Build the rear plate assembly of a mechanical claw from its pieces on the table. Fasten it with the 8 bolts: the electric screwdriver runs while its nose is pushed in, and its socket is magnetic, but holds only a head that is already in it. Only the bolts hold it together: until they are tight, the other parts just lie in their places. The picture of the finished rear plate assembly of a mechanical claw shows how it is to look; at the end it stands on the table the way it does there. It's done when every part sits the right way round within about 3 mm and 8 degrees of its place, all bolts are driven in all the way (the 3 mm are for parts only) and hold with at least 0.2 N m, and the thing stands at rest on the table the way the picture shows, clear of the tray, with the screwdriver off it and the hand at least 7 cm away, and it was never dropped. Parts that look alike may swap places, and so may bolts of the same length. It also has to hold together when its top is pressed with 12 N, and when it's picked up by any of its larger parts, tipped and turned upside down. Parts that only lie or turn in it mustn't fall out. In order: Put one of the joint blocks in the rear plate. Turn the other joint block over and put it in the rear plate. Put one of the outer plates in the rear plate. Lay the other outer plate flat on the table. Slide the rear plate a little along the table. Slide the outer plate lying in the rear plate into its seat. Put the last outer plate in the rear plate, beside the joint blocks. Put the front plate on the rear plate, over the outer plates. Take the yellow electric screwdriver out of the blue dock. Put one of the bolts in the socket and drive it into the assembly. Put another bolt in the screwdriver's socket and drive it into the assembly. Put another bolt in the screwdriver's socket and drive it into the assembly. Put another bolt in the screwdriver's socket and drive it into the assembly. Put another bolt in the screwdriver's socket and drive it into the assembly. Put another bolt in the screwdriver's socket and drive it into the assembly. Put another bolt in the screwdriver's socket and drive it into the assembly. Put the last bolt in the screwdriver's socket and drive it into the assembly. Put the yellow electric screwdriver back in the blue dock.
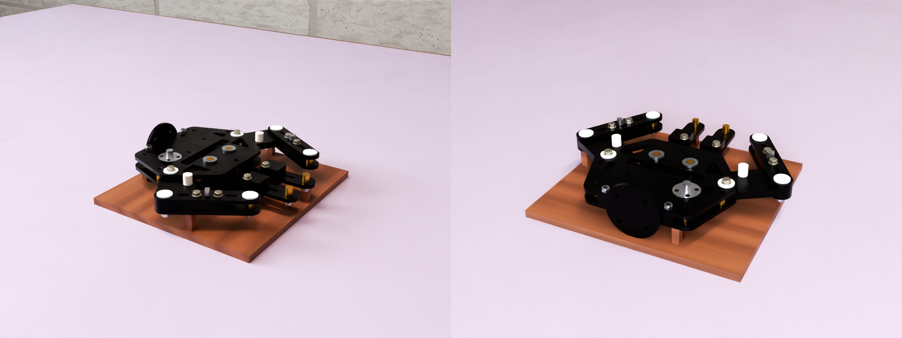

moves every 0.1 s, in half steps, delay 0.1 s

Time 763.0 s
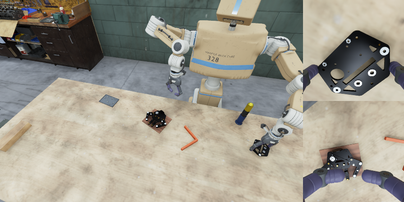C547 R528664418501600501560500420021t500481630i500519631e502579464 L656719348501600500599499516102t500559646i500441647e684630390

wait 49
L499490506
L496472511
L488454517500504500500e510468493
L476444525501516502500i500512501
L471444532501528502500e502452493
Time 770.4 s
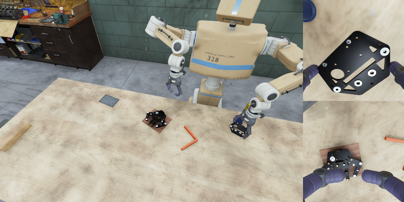C547 R528664418501600501560500420021t500481630i500519631e502579464 L627703374495600499512500401102t500560646i500441647e677608389

hold
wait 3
B500499500
B500494500
B500486500
B500478500
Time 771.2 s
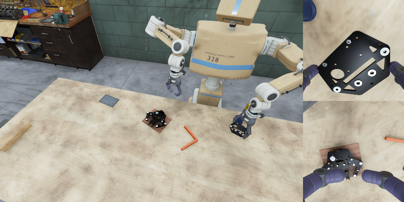C547 R527664418501600501560500420021t500481630i500519631e501579464 L626703374494600500513500401102t500560646i500441647e676608390

B500469500
B500461501
B500454501
B500448500
B500441500
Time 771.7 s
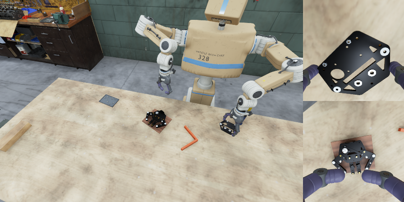C547 R508664424501600501560500420021t500481630i500519631e479579471 L607703380494600500513500401102t500560646i500441647e654608397

B500437500
B500432501
B500430501
B500427500
B499426500
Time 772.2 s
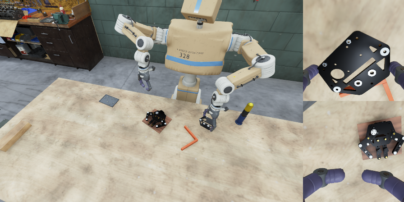C547 R475664434501600501560500420021t500481630i500519631e445579481 L574703390495600500513500401102t500560646i500441647e621608407

B499428501
B500428501
B500430500
B500434500
B500438500
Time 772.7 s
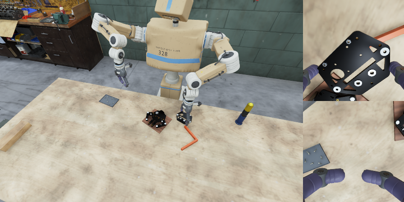C547 R439664445501600501561500420021t500481630i500519631e410579492 L538703402495600499513500401102t500560646i500441647e585608419

B500442500
B500447501
B500454501
B500462500
B500470500
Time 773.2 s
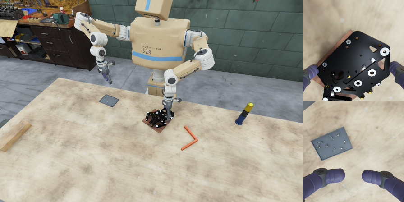C547 R414664453501600501561500421021t500481630i500519631e388579498 L514703409495600499514500401102t500560646i500441647e564608425

B500478500
B500486500
hold
hold
hold
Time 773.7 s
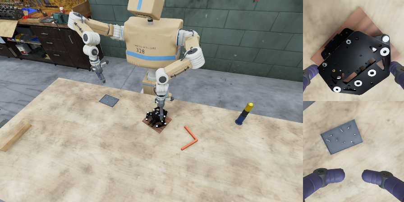C547 R404664456501600501561500421021t500481630i500519631e379579501 L504703412495600499513500401102t500560646i500441647e554608428

hold
hold
hold
hold
hold
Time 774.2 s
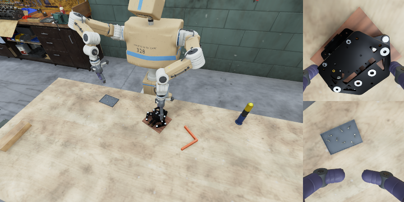C547 R405664456501600501561500421021t500481630i500519631e379579502 L504703412495600499513500401102t500560646i500441647e554608428

hold
hold
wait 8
L505506506
L510522513
L513530518
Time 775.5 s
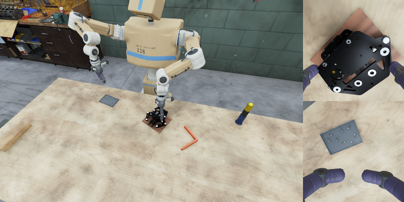C547 R405664456501600501561500421021t500481630i500519631e379579501 L505705413495600500514500401102t500560646i500441647e555610428

L512528516
L510518513
hold
L502500503
hold
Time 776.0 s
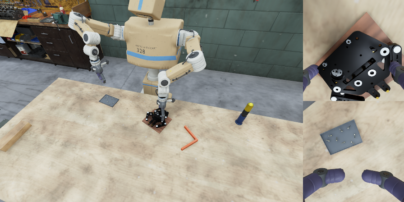C547 R405664456501600501561500421021t500481630i500519631e379579501 L506710415495600499514500401102t500560646i500441647e556612428

hold
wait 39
L500498503500500503500
L488500504496500505500
L476504505496500508500
L475512506496500508500
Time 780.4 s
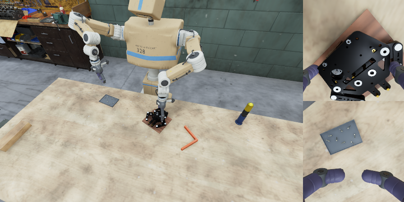C547 R405664456501600501561500421021t500481630i500519631e379579501 L504711416492600498513499401102t500560646i500441647e556613428

L485520506496500505500
L495520506
L502516506498500501500
hold
hold
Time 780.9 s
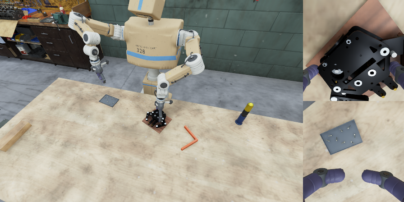C547 R405664455501600501561500421021t500481630i500519631e379579501 L502715417489599496513498401102t500560646i500441647e555617428

L503498500
hold
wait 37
L502498503
L504500502500502503500
L504502502
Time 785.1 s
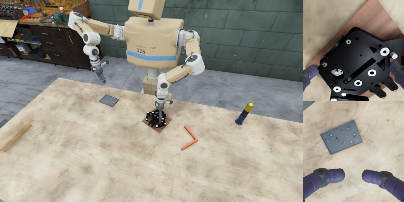C547 R405664456501600501561500421021t500481630i500519631e379579501 L502716417489599496513498401102t500560646i500441647e556617428

L504500502501500502500
Lt500491501
L501500502
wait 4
L502500503
hold
hold
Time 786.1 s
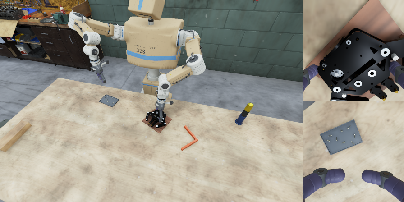C547 R405664456501600501561500421021t500481630i500519631e379579501 L502716417488599497513498401102t500559646i500441647e557618428

hold
hold
hold
L501502502
L500502503
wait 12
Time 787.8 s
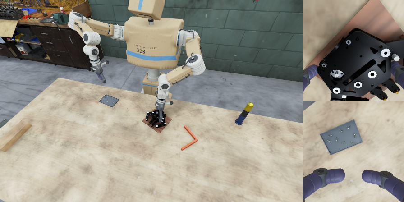C547 R405664456501600501561500421021t500481630i500519631e379579501 L502717417488599497513498401102t500559646i500441647e557618428

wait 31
L501498502502500499500
L500498500505498496500
L500498500505498496500t500492501
hold
hold
L503498500
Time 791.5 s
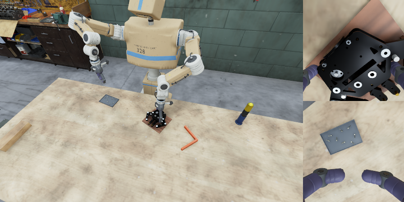C547 R405664456501600501561500421021t500481630i500519631e379579501 L502717416490599500514501401102t500559646i500441647e555618428

L503500500
Lt500493501i500510501
Lt500497501i500504501
L503500500t500501500i500499500
Lt500503500i500498500
Lt500504500i500497500
hold
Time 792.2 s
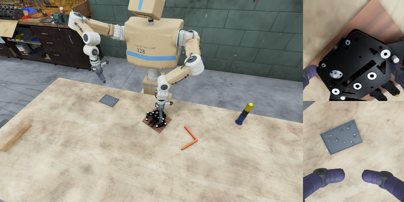C547 R405664455501600501561500421021t500481630i500519631e379579501 L502717416490599499514501401106t500561647i500438646e555618428

Lt500502500i500499500
hold
Lt500502499i500499500
L502496503
L502494503t500501500
hold
L501494504
